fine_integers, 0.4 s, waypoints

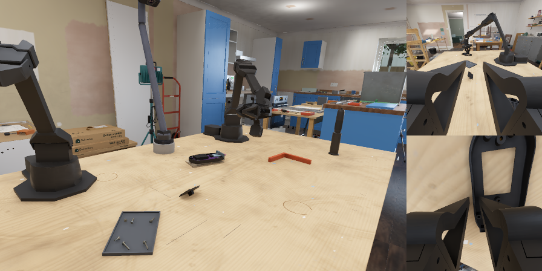R 449 -750 16, -1 1 -100, 63 77 0, 14. L 365 66 225, -1 -100 -1, -100 1 -8, 26. Camera 836 -689 337, -64 74 -23, 75 66 4
44876,-74974,1625,-10525,-29481,-61,1400,36525,6635,22548,11689,-12753,12602,2603

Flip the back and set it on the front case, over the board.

44883,-74981,1634,-10546,-29466,-68,0,36527,6643,22540,11693,-12753,12602,2605
